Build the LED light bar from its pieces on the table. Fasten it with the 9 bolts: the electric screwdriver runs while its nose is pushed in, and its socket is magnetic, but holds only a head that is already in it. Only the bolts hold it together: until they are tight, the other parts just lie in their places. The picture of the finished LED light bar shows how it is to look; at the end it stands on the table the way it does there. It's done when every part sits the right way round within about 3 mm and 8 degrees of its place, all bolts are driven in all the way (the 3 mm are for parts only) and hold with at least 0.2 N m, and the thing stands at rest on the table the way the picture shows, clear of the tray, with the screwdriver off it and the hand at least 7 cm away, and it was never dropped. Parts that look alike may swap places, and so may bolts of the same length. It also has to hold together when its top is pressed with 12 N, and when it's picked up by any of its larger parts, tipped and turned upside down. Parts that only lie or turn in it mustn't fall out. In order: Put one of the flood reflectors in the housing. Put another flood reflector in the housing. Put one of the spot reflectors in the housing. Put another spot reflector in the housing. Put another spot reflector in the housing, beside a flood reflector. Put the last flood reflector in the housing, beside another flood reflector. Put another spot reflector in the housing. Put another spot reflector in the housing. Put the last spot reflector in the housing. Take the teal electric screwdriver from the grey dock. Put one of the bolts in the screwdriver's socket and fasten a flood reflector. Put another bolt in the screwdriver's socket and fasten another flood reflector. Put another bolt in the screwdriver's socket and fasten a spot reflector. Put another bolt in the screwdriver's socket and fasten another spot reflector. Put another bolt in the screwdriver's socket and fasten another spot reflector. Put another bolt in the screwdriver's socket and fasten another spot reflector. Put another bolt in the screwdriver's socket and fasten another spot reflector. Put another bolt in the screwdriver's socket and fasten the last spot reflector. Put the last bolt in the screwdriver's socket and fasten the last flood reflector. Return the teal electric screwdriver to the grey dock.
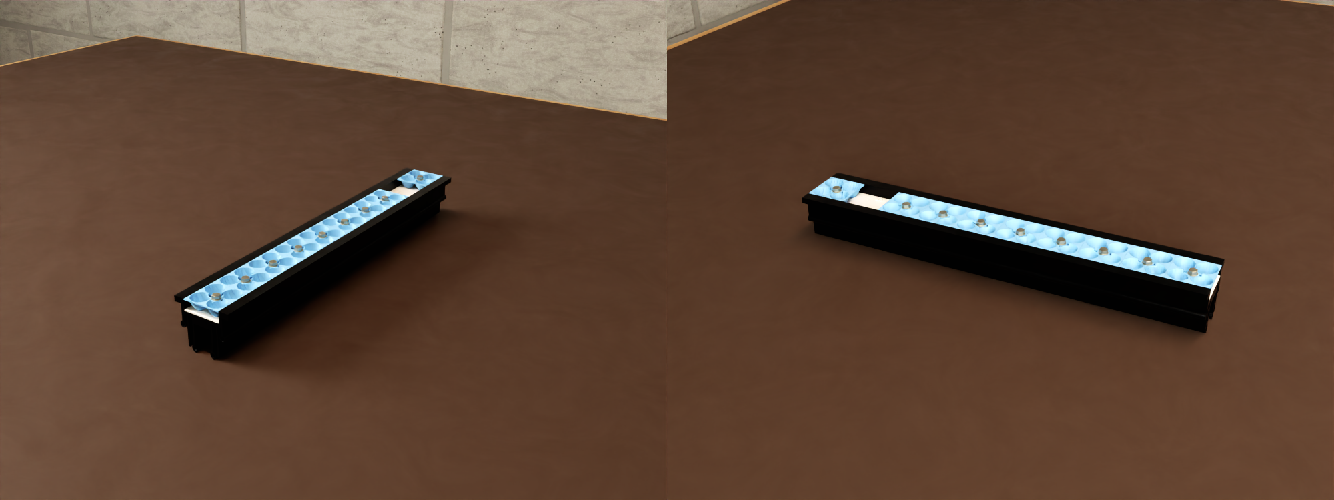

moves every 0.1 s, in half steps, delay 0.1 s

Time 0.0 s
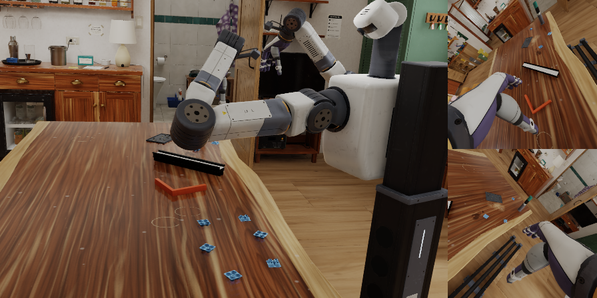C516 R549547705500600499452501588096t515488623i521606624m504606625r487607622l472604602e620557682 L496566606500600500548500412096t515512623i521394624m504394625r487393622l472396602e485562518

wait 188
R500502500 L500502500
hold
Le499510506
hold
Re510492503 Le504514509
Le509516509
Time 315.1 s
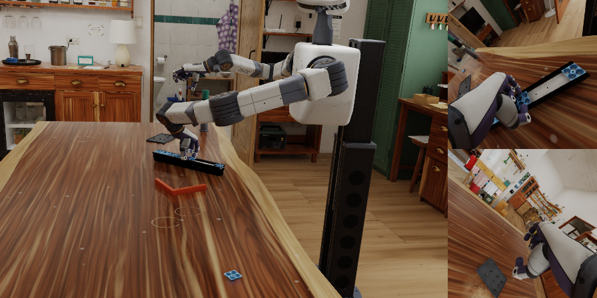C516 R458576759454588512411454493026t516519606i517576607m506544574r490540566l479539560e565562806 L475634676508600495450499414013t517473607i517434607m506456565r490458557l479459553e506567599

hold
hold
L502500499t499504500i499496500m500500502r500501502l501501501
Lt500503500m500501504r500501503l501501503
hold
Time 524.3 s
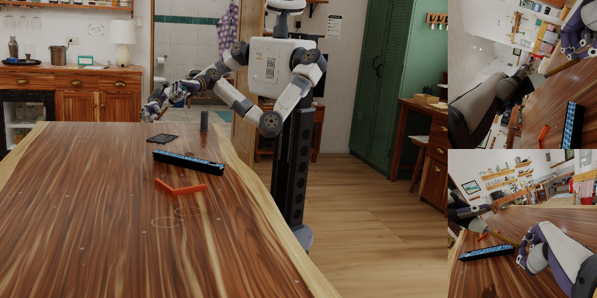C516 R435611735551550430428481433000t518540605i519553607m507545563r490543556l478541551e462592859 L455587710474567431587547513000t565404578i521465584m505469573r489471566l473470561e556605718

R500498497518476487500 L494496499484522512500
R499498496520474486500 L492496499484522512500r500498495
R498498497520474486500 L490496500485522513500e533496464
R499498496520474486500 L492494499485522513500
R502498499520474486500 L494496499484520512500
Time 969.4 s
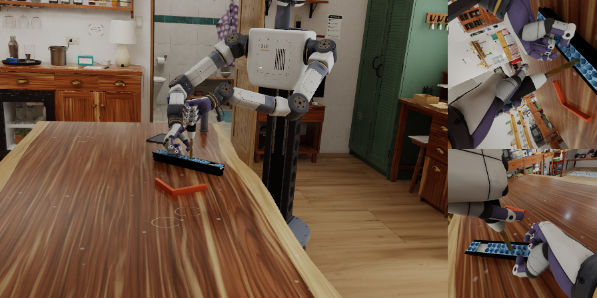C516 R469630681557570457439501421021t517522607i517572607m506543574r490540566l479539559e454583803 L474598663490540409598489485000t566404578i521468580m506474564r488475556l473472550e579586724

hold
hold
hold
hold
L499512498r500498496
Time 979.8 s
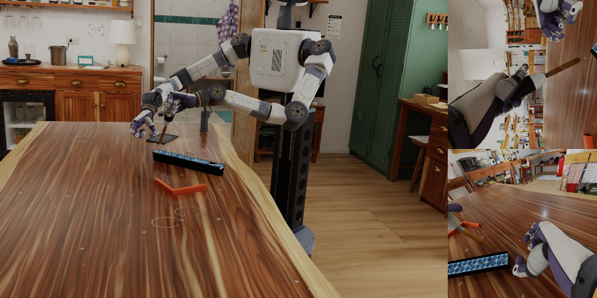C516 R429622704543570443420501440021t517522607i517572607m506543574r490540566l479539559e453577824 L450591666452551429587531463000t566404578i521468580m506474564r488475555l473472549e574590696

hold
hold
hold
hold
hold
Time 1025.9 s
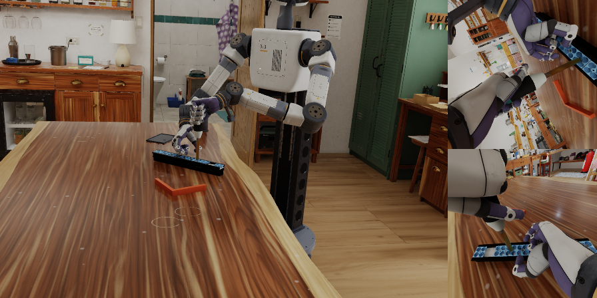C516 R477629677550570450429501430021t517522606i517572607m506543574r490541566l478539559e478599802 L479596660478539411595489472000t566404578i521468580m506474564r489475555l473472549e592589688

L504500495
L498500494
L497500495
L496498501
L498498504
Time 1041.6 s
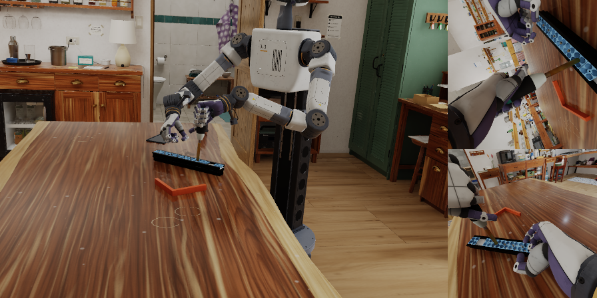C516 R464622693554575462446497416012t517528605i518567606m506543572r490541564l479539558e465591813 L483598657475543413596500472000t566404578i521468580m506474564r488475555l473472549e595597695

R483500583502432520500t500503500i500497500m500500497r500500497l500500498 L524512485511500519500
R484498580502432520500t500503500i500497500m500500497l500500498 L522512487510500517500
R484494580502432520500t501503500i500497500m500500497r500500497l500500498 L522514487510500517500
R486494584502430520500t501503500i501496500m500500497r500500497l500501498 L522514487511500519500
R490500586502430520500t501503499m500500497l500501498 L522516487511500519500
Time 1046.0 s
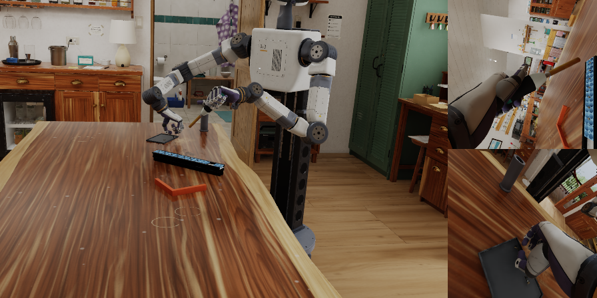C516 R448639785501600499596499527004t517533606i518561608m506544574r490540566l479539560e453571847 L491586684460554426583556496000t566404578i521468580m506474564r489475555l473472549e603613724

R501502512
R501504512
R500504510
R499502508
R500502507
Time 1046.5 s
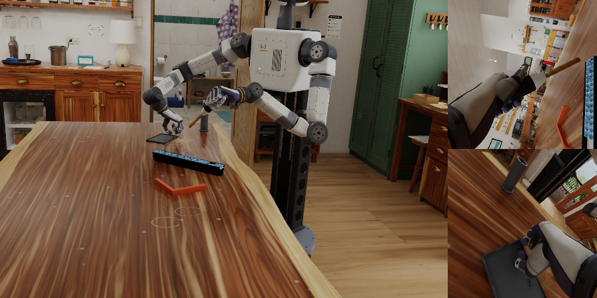C516 R448640788501600499596499527004t517533606i518561608m506544574r490540566l479539560e453571849 L491586684460554426583556496000t566404578i521468580m506474564r489475555l473472549e603613723

R501504504
R500504500
R500506500
R500506500
R500506500
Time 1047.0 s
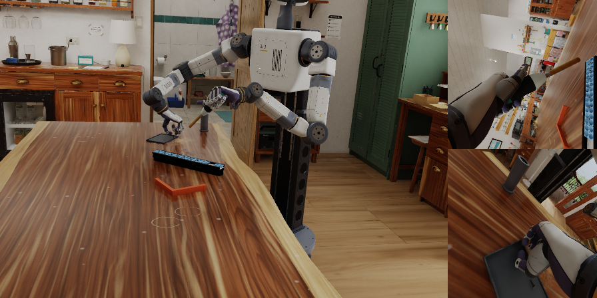C516 R448641788501600499596499527004t517533606i518561608m506544574r490540566l479539560e454571849 L491586684460554426583556496000t566404578i521468580m506474564r489475555l473472549e603613724

R500504500
R498506501
R500508503
R501510502
R500508500
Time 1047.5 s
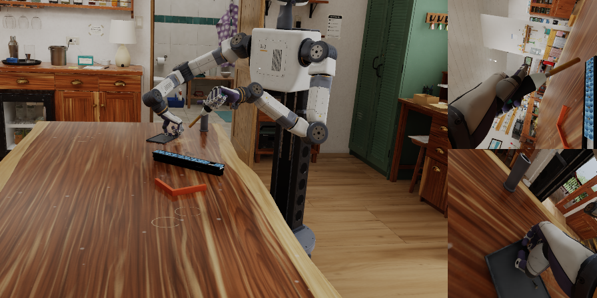C516 R448643789501600499596499527004t517533606i518561608m506544574r490540566l479539560e454571849 L491586684460554426583556496000t566404578i521468580m506474564r489475555l473472549e603613724

R500500500
hold
Ri500501501
hold
Ri500500501
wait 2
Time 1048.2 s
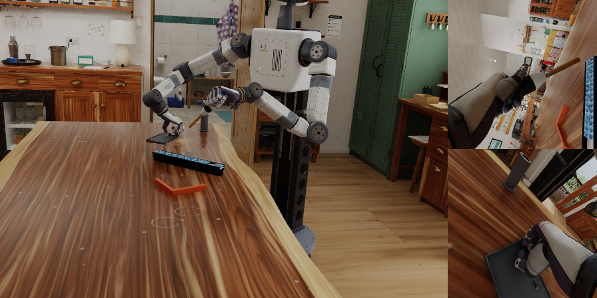C516 R448643788501600499596499527004t517533606i518560608m506544575r490540566l479539560e454571849 L491586684460554426583556496000t566404578i521468580m506474564r489475555l473472549e603613724

hold
R497502500
R494502499
R493502497
R490500497
R490500497i499501500
R490500497
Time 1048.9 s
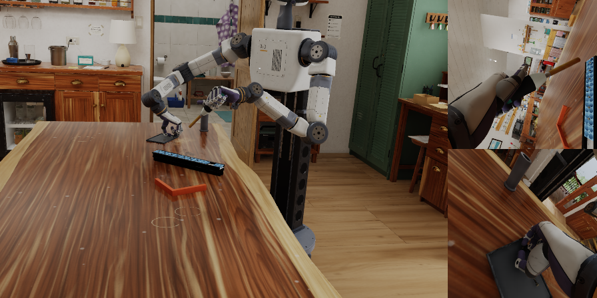C516 R446643788501600499596499527004t517533606i518561608m506544575r490540566l479539560e454572848 L491586684460554426583556496000t566404578i521468580m506474564r489475555l473472549e603613724

R490500497i500500499
R489502498
R489502498
R489500498
R490498497
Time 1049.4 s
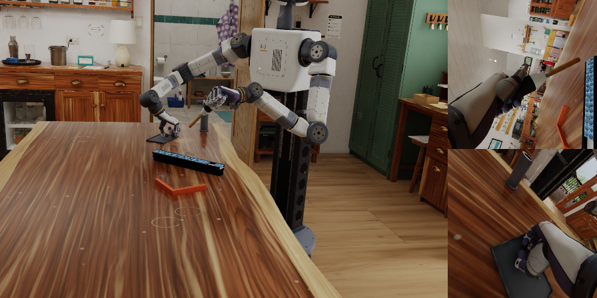C516 R443643787501600499596499527004t517533606i518561608m506544575r490540566l479539560e453572846 L491586684460554426583556496000t566404578i521468580m506474564r489475555l473472549e603613724

R496492498
R502482499
R505474487
R507472473
R506480474
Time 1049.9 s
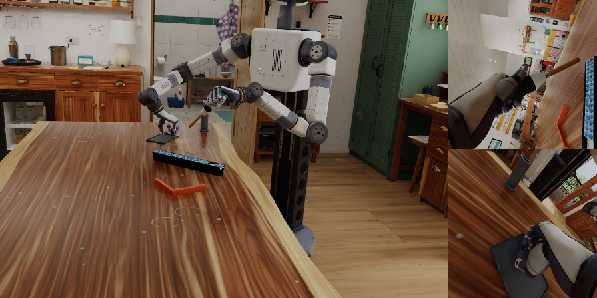C516 R443639785501600499596500527004t517533606i518561607m506544575r490540566l479539560e452571844 L491586684460554426583556496000t566404578i521468580m506474564r489475555l473472549e603613724

R504490488
hold
hold
hold
hold
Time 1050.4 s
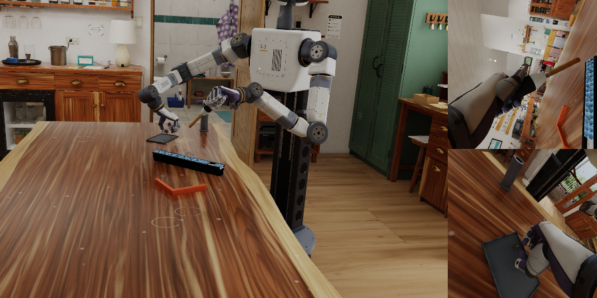C516 R444637783501600499596499527004t517533606i518561607m506544575r490540566l479539560e452571843 L491586684460554426583556496000t566404578i521468580m506474564r489475555l473472549e603613724

hold
hold
hold
hold
hold
hold
hold
hold
hold
R500500500
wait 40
R500496500500498500500t500501500i500499500
R503488500502490499500t500503499i500497499m500500498r500501499l500500499 L503498498e506496488
R506482501502478499500t501506498i501495498m500500497r500500497l500500497 L508498494
R510484500502464499500t501506497i501495497m500500497e490488485 L512500489
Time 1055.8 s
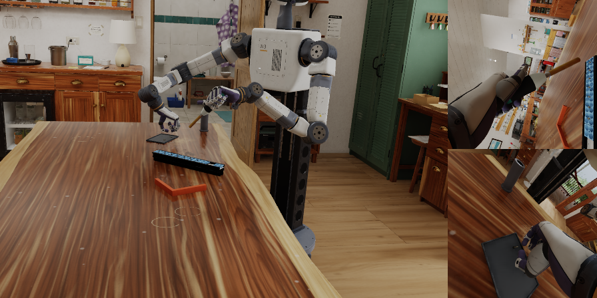C516 R444636783501600500595499532002t517535606i518559607m506544574r490540565l479539559e452571843 L492586683460554425583556496000t566404578i521468580m506474564r489475555l473472549e603613723

R511488502502450499500t500499501i500501501m500500501r500500501l500500501e482476478 L517500486
R510492503502442499500l500500502e479464473 L520500480
R510498503502438499500e476460470 L524498478e528490477
R511508505503436498500m500500501e481468470 L527500479
R509516506503444498500t500499500e486478470 L525498480
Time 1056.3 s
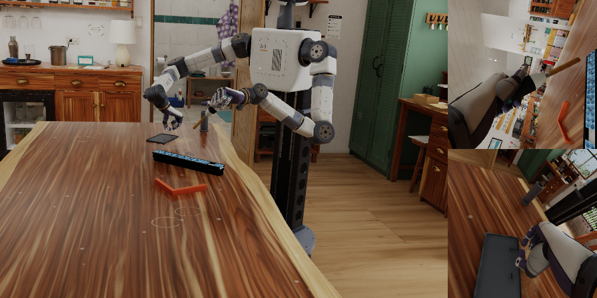C516 R446634783502600501569498572002t518535606i518559608m506544574r490540566l479539559e448564837 L497586679460554426583556496000t566404578i521468580m506474564r489475555l473472549e608611719

R505524504502464499500 L520498483
R502526503500482500500e498498487 L515496487
R501522502 L510498493
R500510500 L505498497
R500504500 L502500499
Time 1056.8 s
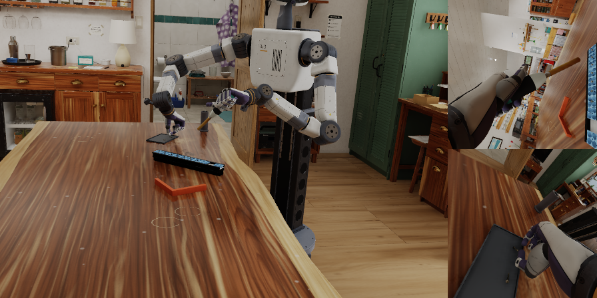C516 R447639784502600503550497586002t518534606i518559608m506544574r490540566l479539559e446562832 L501586675460554426583556496000t566404578i521468580m506474564r489475555l473472549e614610715

hold
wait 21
R498500501
R497502502500498497500
R494504502
R494506502500498500500
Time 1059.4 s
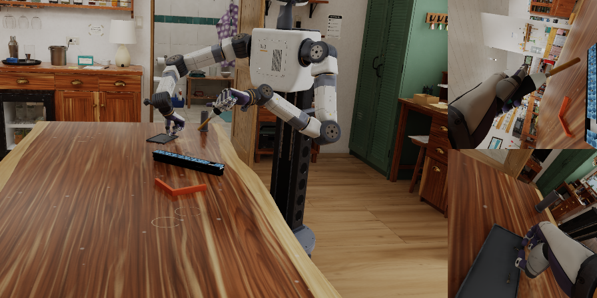C516 R447640785503600503550496587002t518534606i518559608m506544574r490540566l479539559e446562832 L501586675460554426583556496000t566404578i521468580m506474564r489475555l473472549e614610715

R494506502
R494504502500498500500
R496504501500498500500
R498506501
R500510500
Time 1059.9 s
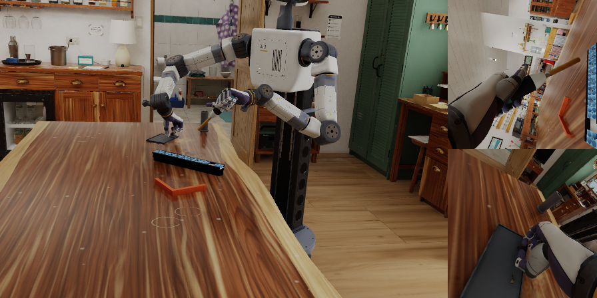C516 R445641785503600503549496587002t518534606i518559608m506544574r490540566l479539559e446563832 L501586675460554426583556496000t566404578i521468580m506474564r489475555l473472549e614610715

R500510500
R500508500
R502508499
R503508500
R501508502
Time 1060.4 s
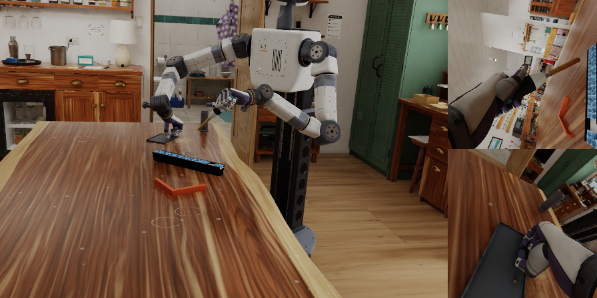C516 R445643785503600503549496587002t518534606i518559608m506544574r490540566l479539559e447564831 L501586675460554426583556496000t566404578i521468580m506474564r489475555l473472549e614610715

R500500500
hold
Ri499501501
Rt500500501
R501500502
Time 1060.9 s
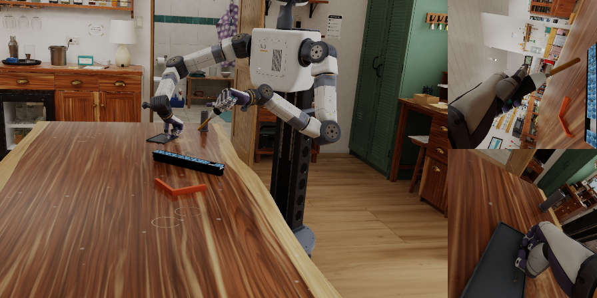C516 R445643785502600503549496587002t518535606i518559608m506544574r490540566l479539559e447564831 L501586675460554426583556496000t566404578i521468580m506474564r489475555l473472549e614610715

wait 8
Rt499499500
hold
hold
R500502500
R500504500
hold
Rt500502501i500498500
R500502500t500501499i500498499
Rt501504498i501496498m500500498r500500498l500501499
Rt501506497i501494497m500500497r500500497l500500497
R500502500i501495498m500500497l501500497
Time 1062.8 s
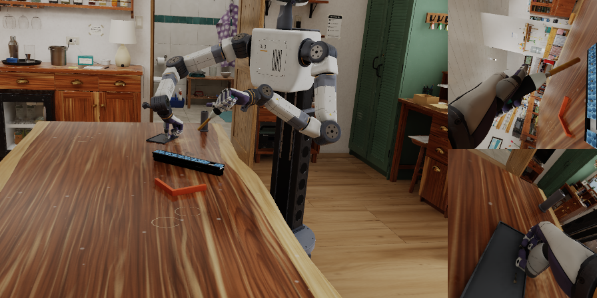C516 R446644785503600503549496587000t517536605i519557607m506544573r490540565l479539559e447564831 L501586675460554426583556496000t566404578i521468580m506474564r489475555l473472549e614610715

Rm500500497r500500497l501500497
R500502500i500498500m500500497r500500497l501501498
Rt500503499i500497499m500500497l500500498
R500504500m500500497r499500497l500500498
Rm500500497l500500498
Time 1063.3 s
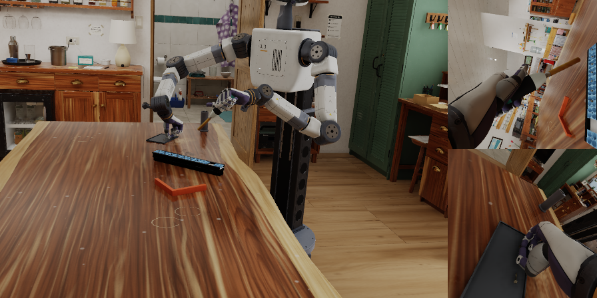C516 R446644785503600503549496587000t518540604i519554606m507544568r491540561l479540555e447564831 L501586675460554426583556496000t566404578i521468580m506474564r489475555l473472549e614610715

Rt500503500m500500497r500501497l500501498
Ri500497499m500500497l500501498
Rr500501498
Rm500501498r499501499l500501499
R501502502i501496499r499501499
Rt501503499
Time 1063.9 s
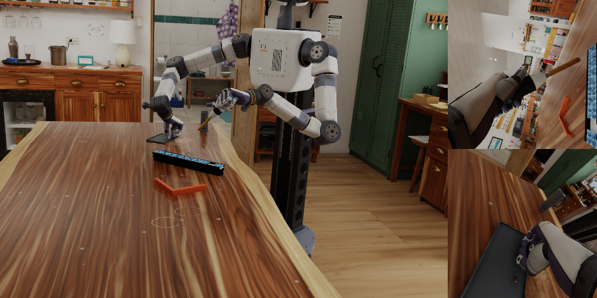C516 R445644785502600503549496587000t518540604i519554606m507544564r490541557l479541552e447564831 L501586675460554426583556496000t566404578i521468580m506474564r489475555l473472549e614610715

Rr500501499l500501499
R500504500t500504498i500496498r500501499
hold
hold
Rt500501500i500498499r500500501l500499501e522546514
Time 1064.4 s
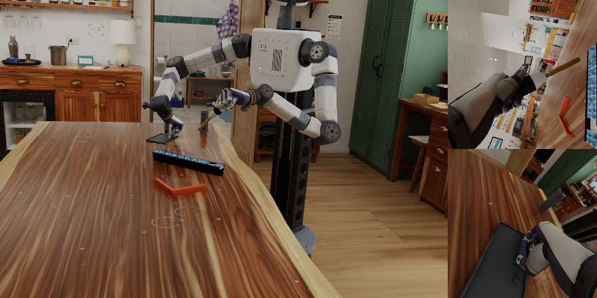C516 R446644785502600503549496587000t518540604i519554606m507545563r490542556l478542551e447564831 L501586675460554426583556496000t566404578i521468580m506474564r489475555l473472549e614610715

Rm500500502r500500502l501499502
Rm500500503
Rr500499502l501499502
hold
Rm500500501
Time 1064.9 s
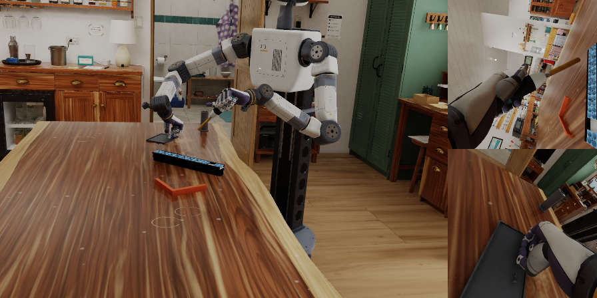C516 R446644785503600503548496587000t517540604i519554606m507545566r490542558l479541553e449569833 L501586675460554426583556496000t566404578i521468580m506474564r489475555l473472549e614610715

Rr500500501l500500501
hold
hold
hold
Rm500500501
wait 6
R498502501 L498498501
R500498500e494492499 L496498501
R501488494501506502500e491482494 L494500502
R502476486502512503500e487476489 L494502502499500498500
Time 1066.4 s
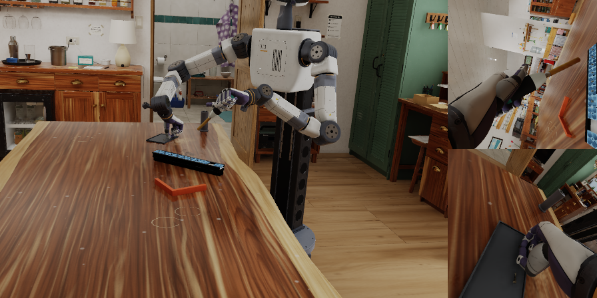C516 R446643785502600503549496587000t518540605i519554607m507544567r490542560l478540554e449569833 L500586675460554426583556496000t566404578i521468580m506474564r489475555l473472549e613610715

R511456470506530508500t501502500e484466477 L496500501
R518440453511550512500t501503499i501497498m500500499r500500499e483462466 L497502500
R523436439515564514500i501496498m500500498l500500499e485462454 L497500500
R525450435518568512500t501504499i501495498r500501498l500501498e491476450 L498504501
R524466431520568508500m500500498r500501498 L497502502
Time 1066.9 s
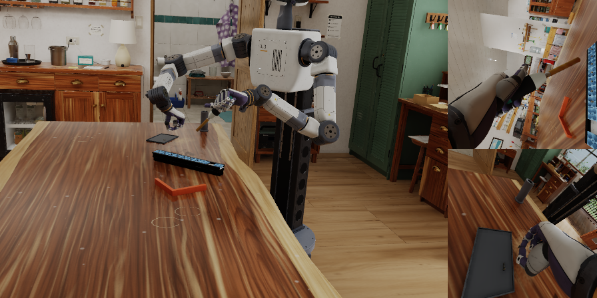C516 R450630772496599515582495557000t518540605i519553607m507544565r490542559l478541553e445560823 L499587675461553425583555496000t566404578i521468580m506474564r489475555l473472549e612610716

R522484428522568504500t501505498m500500498r500501498l500501498 L495504503
R518496428522568504500i501495497r500501498 L495504503
R516502432522568504500t500505497 L496506505
R515502435523568501500m500501499e511510457 L498504504
R518502438522568499500 L498502504
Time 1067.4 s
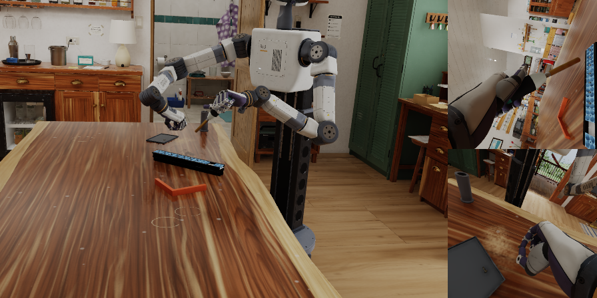C516 R455627756507594533600491504000t518540606i520553607m507544564r490543556l478542551e447563811 L498588676461553425583555496000t566404578i521468580m506474564r489475555l473472549e612611717

R516500440519566496500 L495502503
R514498441518566494500 L496504505
R513496439517568490500 L496504505
R513496439516568488500 L500504503
R513496439514568485500 L498504501
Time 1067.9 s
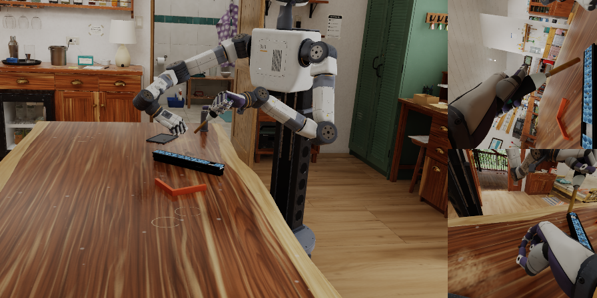C516 R460626739538585537580491440000t518540606i520553607m507545563r490543556l478542551e450567804 L497590677461553425583555496000t566404578i521468580m506474564r489475555l473472549e611611718

R515496438512568482500 L498504501
R516494440509568479500 L497504502
R519492444508568477500 L495504503
R521492446508568477500e502520548 L495504503
R522494445508568477500 L498502504
